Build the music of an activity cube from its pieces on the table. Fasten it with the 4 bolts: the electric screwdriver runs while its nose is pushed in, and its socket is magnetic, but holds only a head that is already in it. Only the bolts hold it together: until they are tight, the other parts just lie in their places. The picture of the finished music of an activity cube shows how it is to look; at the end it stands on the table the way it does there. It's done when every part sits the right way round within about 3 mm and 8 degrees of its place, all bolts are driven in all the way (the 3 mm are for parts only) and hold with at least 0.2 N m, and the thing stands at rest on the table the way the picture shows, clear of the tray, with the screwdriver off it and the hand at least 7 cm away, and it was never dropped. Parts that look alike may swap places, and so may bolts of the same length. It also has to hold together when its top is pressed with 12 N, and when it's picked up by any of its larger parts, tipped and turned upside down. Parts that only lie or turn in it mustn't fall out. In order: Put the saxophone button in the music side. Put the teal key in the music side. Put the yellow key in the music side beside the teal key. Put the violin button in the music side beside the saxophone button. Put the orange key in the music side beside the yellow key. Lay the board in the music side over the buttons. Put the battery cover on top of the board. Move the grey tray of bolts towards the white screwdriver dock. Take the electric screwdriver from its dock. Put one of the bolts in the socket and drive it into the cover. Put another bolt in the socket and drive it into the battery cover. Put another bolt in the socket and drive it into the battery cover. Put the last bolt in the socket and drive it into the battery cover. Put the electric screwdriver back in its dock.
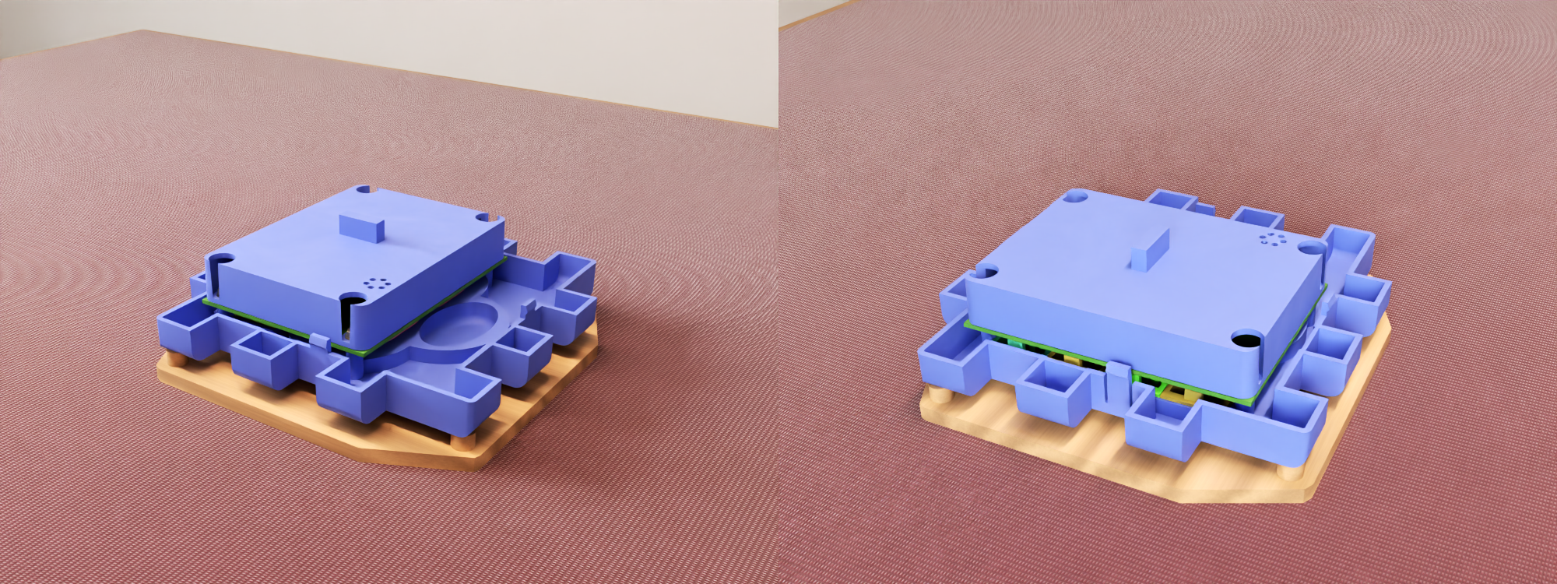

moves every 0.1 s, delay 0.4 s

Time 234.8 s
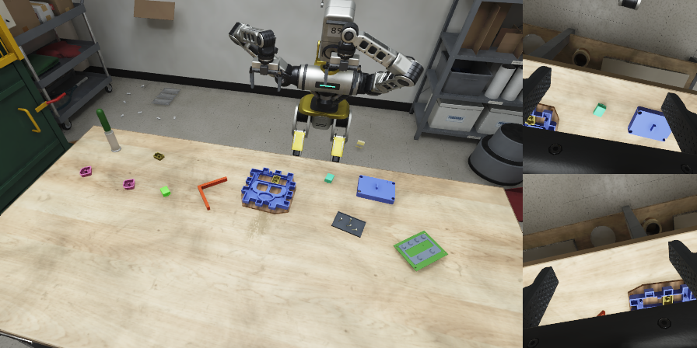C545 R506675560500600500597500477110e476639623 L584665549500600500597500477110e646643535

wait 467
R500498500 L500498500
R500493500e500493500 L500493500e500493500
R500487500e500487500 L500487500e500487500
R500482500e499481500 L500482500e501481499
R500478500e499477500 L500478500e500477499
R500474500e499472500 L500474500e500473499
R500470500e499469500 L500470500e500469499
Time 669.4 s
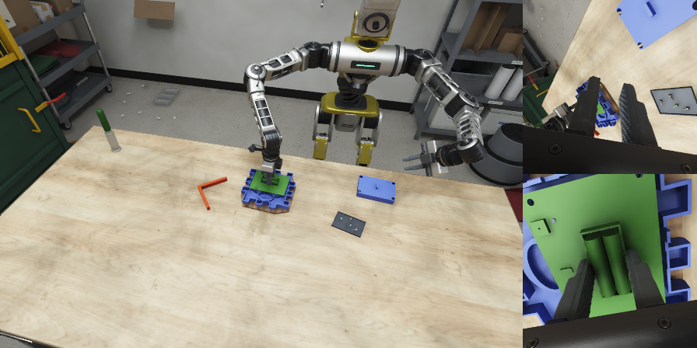C545 R510733474501600499529501596033e495649538 L628685448452572550512562422021e681653488

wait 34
R500502500500500500519
hold
hold
hold
hold
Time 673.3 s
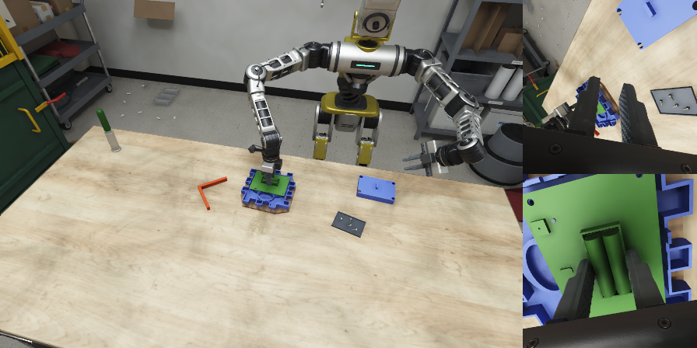C545 R511734474501600499529500596045e495649538 L628685448452572550512562422021e681653488

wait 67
R500499500 L503500500
R499497500 L508501501
R500492501 L517500502
R501488501 L526498502
R504483501500498500500 L534498502
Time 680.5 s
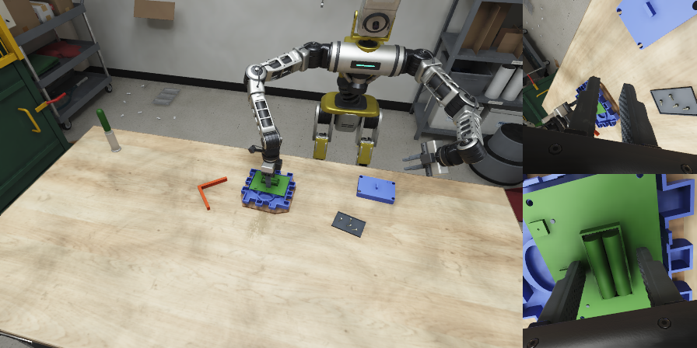C545 R511734474501600499529501596052e495649538 L628685448452572550512562422021e681653488

R509478501500494500500 L540499503e526494508
R517476500499488499500 L541500504
R524479499499481499500 L539500503
R530483497499474499500 L530501503
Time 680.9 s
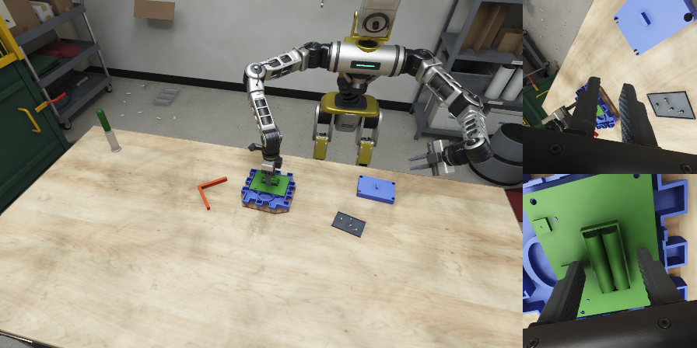C545 R511730474501600499528501596052e494647539 L637685449452572550512562422021e689653490

R534485496499470498500 L520500502e511494505
R537487497498468498500 L511500501
R539488498498468498490
R541489498498468498500
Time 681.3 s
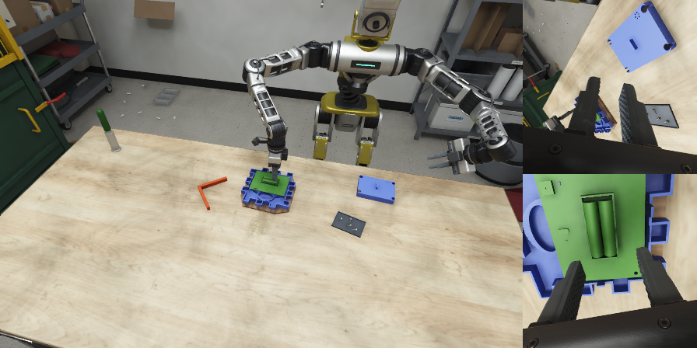C545 R519721474502600498506502600052e494643539 L654685450451572550512562422021e698651493

R543489498497469498500
R545490498497470499500
R546492498497470499500
R548494497496470498500e519496481
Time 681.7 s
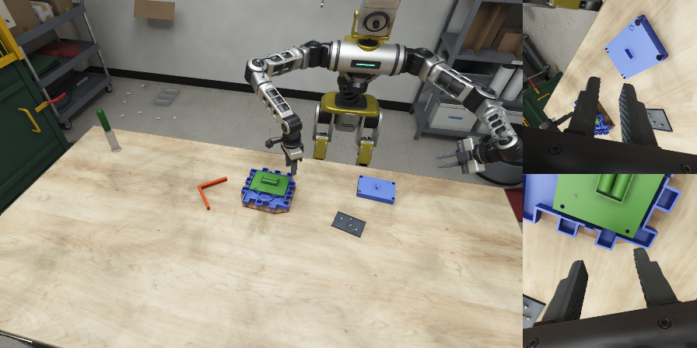C545 R536715473506600497459505591042e498641534 L658685451452572550512562422021e699650494

R548494498496471498500
R548493499496472499500
R547493499496472499500
R546494499496471499500
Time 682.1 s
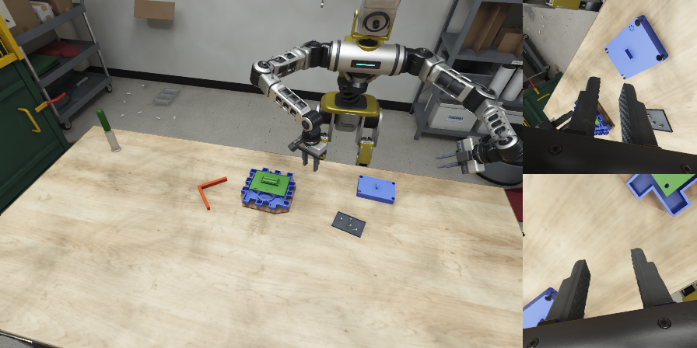C545 R555711472510599497422510562042e505640526 L658685451452572550512562422021e699650494

R546495499495471499500
R547496498495471499500
R547496496494470499500
R545497496494469499500
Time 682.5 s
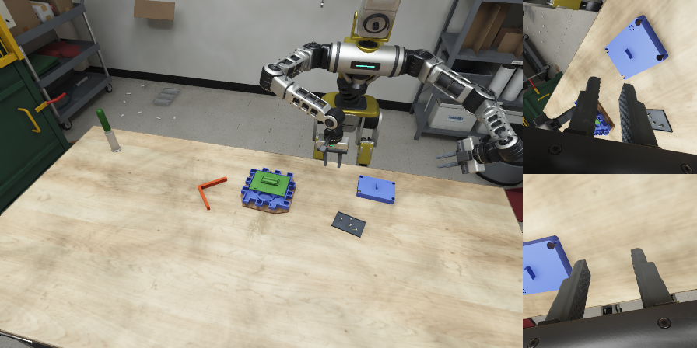C545 R576708471513599496404514523042e516640517 L658685451452572550512562422021e699650494

R542499497494469499500
R540500498493469499500
R536500499493469499500
R532500499493468499500
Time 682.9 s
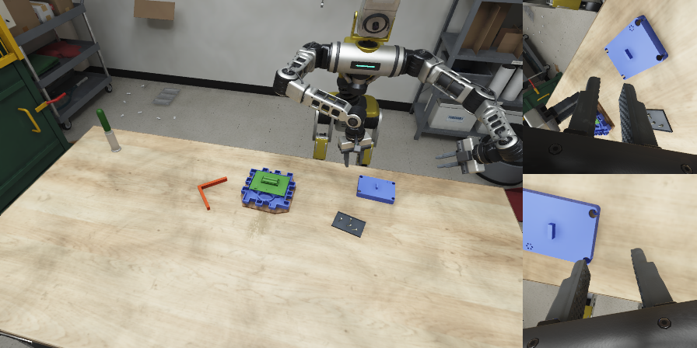C545 R594706470516599495403515482042e526641512 L658685451452572550512562422021e699651494

R529501498492468499500
R525503498492470500500
R521506498493473500500
R515506499494479500500
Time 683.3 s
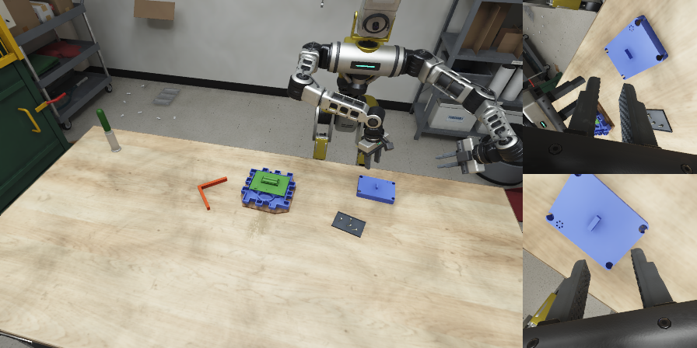C545 R612706469520598494422512439042e538643507 L658685451452572550512562422021e699651494

R509504500496486500500
R504502500498493500500
R501501499499497499500
hold
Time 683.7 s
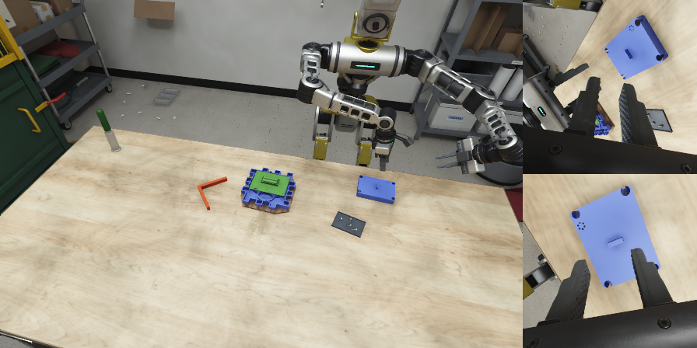C545 R624708469523597493461503408042e548646505 L658685451452572550512562422021e699651494

hold
hold
hold
hold
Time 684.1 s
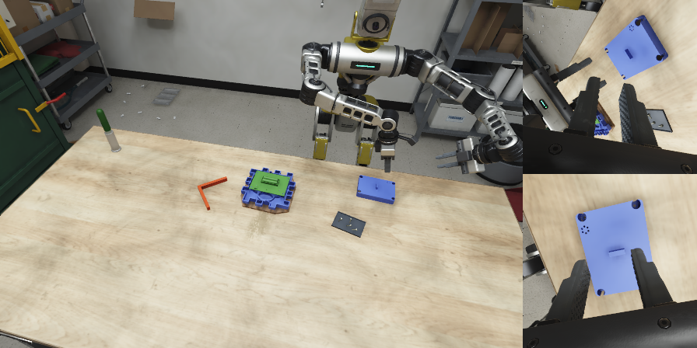C545 R625709469525597493471500404042e548647505 L658685451452572550512562422021e699651494

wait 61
R500502501
R497511502
R494521502e496507501
R490530502
R489536502
R491537502
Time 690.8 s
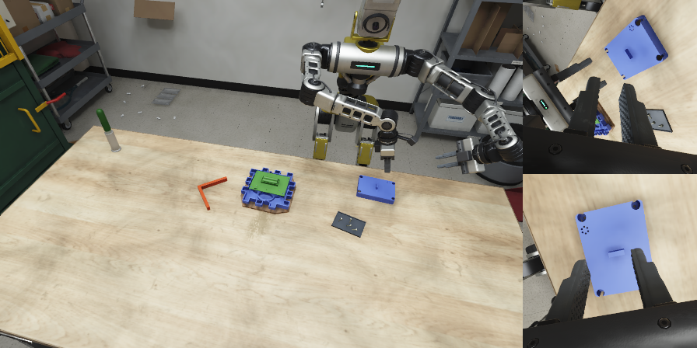C545 R625710469525597493471500404042e548648505 L658685451452572550512562422021e699651494

R495533499
R501528499
R504524499
R504516499
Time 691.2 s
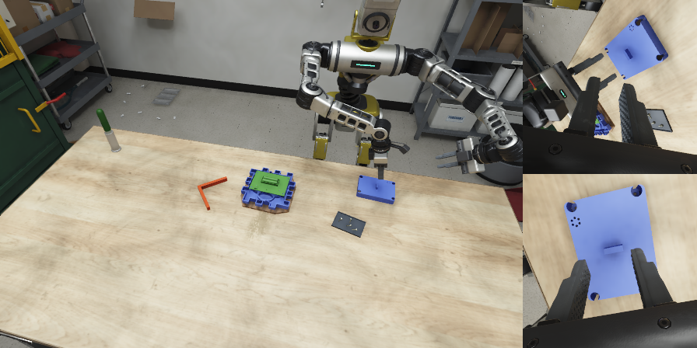C545 R621723470525597493471501404042e545654506 L658685451452572550512562422021e699650494

R502509499
hold
hold
R500500500500501500460
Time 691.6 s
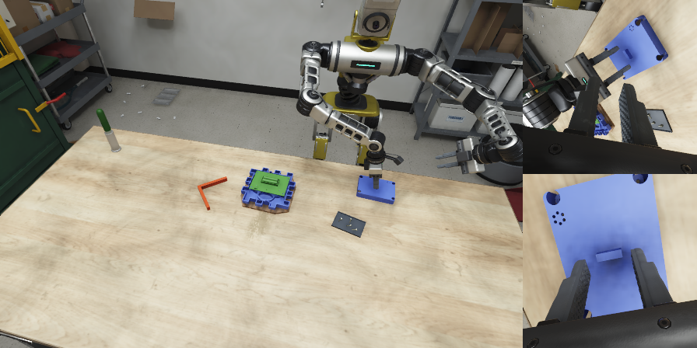C545 R621734469525597493471501404042e548659507 L658685451452572550512562422021e699650494

R500500500500501500460
R500500500500500500475
hold
hold
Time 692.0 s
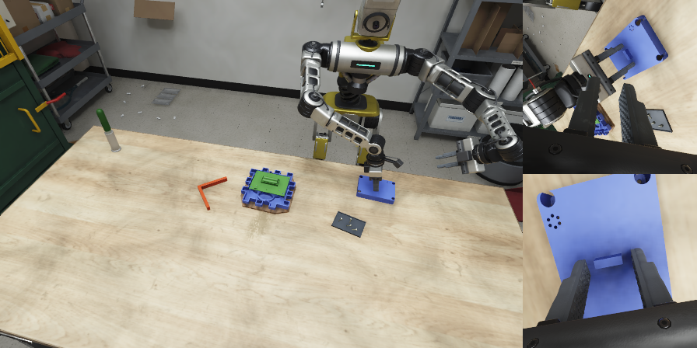C545 R622736469525597493470501404040e549661507 L658685451452572550512562422021e699650494

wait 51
R500499500
R499498500
R499494500
R500489500
R498484500501501500500
R495479499501503500500
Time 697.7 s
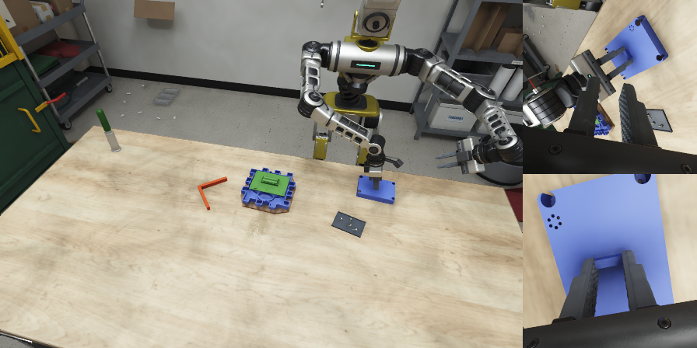C545 R622736469525597493470501405025e549661507 L658685451452572550512562422021e699650494

R490478499502508501500
R483479500504515502500
R476483500506521502500
R471487500507527502500
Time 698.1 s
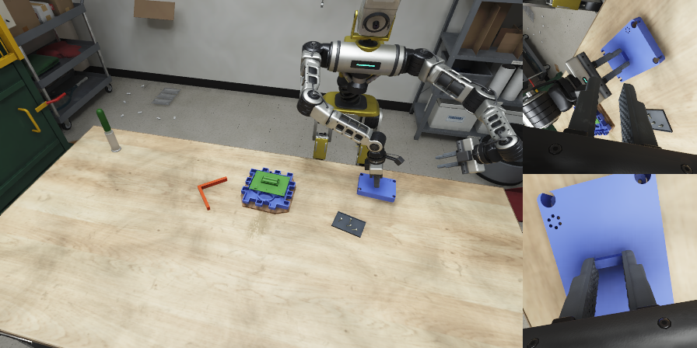C545 R621731469525597493469501405025e546657507 L658685451452572550512562422021e699650494

R467489501508531503500
R463491501508532504500
R459491501507531504500
R456492503506531504500e473487509
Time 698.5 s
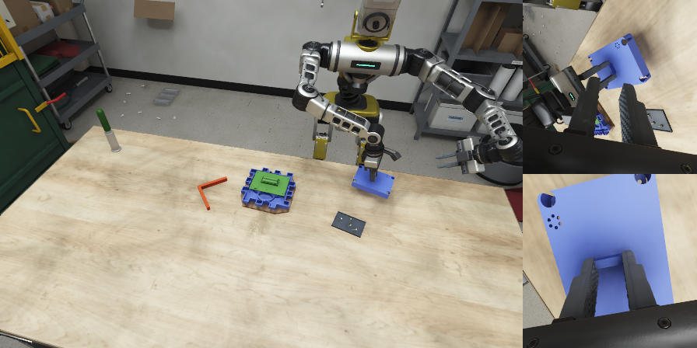C545 R614723469521597493450505413025e541653507 L658685451452572550512562422021e699650494

R454493503505531504500 Le501498500
R454494503505531504500
R453494503504530504500
R454496502503529504500
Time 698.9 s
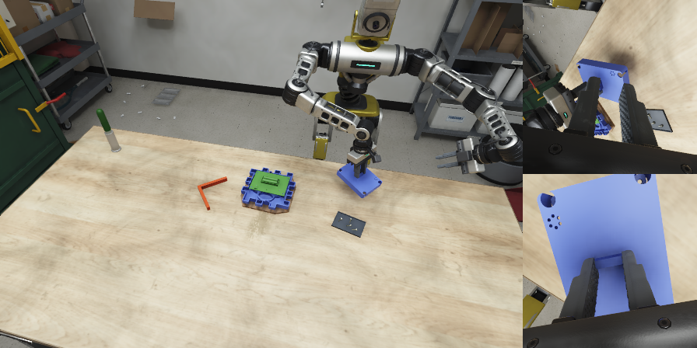C545 R596719469513599496413509452025e528647510 L658685451452572550512562422021e699651494

R455496501503529505500
R455497502502530505500
R454497503501530505500
R453496502501530505500
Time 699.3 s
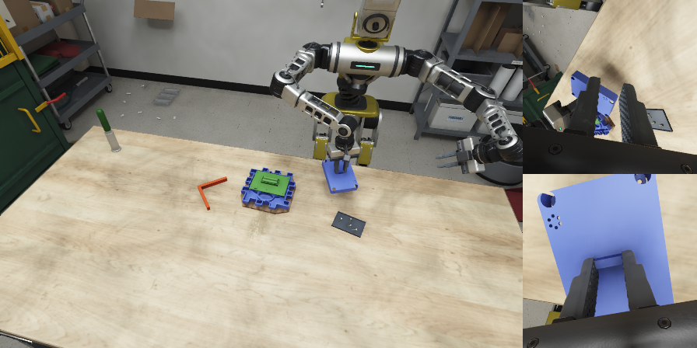C545 R575716471506600498400506497025e517643516 L658685451452572550512562422021e700649494

R453496501501531505500
R453499501500532505500
R454500501499532506500e488495513
R456500499499532506500
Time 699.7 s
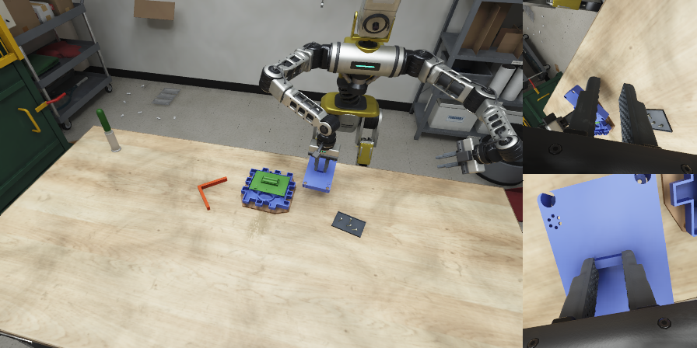C545 R555715471498600500409498541025e508641523 L658685451452572550512562422021e700649494

R460501499498532506500
R463503502497532507500
R467504503497531507500
R470504502496531507500
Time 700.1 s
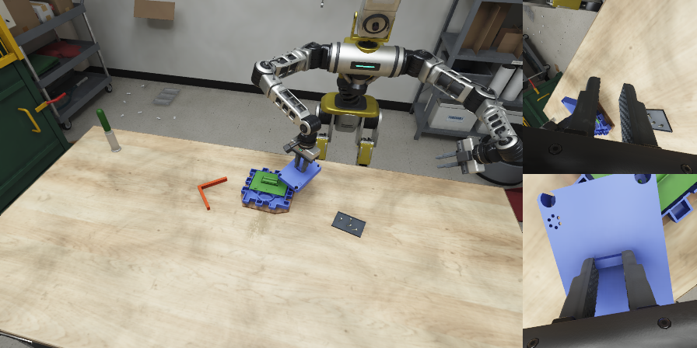C545 R535714472490600502439492579025e502639529 L658685451452572550512562422021e700650494

R475506501495530507500
R481507500495528506500
R487507500496523505500
R493505500497516504500
